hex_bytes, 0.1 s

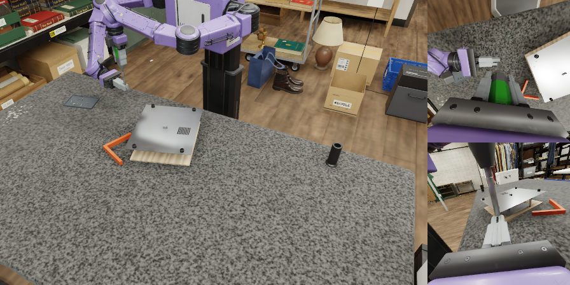R -405 802 1330, 80 10 -59, -60 0 -80, 3. L -399 665 1324, 0 100 0, 68 0 -73, 33. Base. Camera 919, 1 65 76, 100 -1 0

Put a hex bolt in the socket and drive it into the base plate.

800800800800800800F127F780A805800800800C0C800800800
